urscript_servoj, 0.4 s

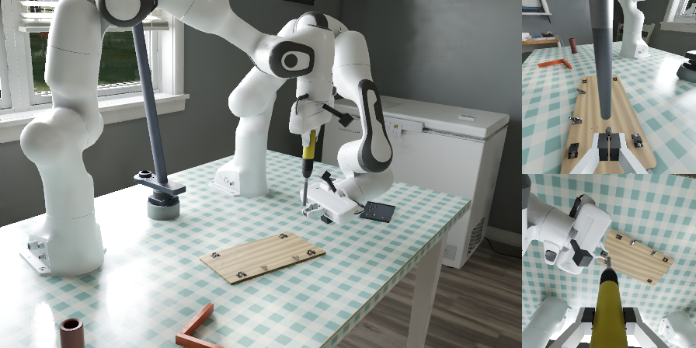R joints 30 10 22 110 -5 61 46, 439 103 308, 0 1 -100, 13 -99 -1, 29. L joints -16 33 25 131 61 71 23, 443 122 98, -41 -87 -26, -91 42 0, 2. Camera 1085 -1031 635, -55 78 -31, 81 59 5
servoj([0.5180, 0.1815, 0.3867, 1.9154, -0.0794, 1.0572, 0.8018]) # right
rq_move(161) # right
servoj([-0.2796, 0.5717, 0.4311, 2.2889, 1.0606, 1.2344, 0.4059]) # left
rq_move(250) # left

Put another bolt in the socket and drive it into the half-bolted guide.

servoj([0.5498, 0.2046, 0.3616, 1.9024, -0.0853, 1.0485, 1.1199]) # right
rq_move(255) # right
rq_move(255) # left
